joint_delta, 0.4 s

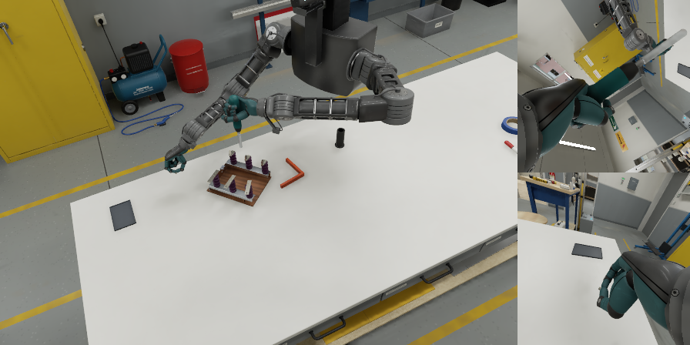R joints 34 24 -28 76 4 -66 72, 703 -294 112, 25 18 -95, 73 -69 6, 0, tips 18 38 106, 20 51 108, 7 44 67, -10 41 59. L joints 108 46 -103 106 -39 0 51, 628 14 532, 93 -36 -4, 36 93 4, 0, tips 36 -63 103, 20 -36 69, 5 -35 69, -9 -32 62. Torso joints 386. Base. Camera 1257 895 1340, -46 -53 -71, -69 72 -8

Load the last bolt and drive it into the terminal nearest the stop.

R532460481457492513487500t500504498i501497498m500500500r500500500 L500499502497502505502500t499498499i502492488m499489491r500492492 B501502470
